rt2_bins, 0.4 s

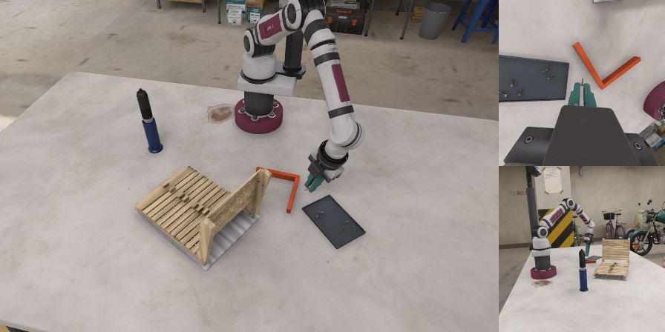R 335 211 57, -21 -22 -95, -65 -69 30, 6. Camera 993 191 765, -69 -16 -70, -22 98 -1

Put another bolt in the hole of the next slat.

0 125 79 135 112 181 206 237
